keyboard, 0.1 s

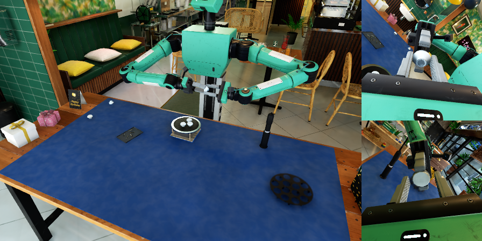R 130 565 1183, 91 4 -42, -24 -77 -59, 52. L 145 565 1176, -92 1 40, 30 -65 70, 36. Base. Camera 915, 0 55 84, 100 0 0

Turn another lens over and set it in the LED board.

R> d1 x40 L> x10
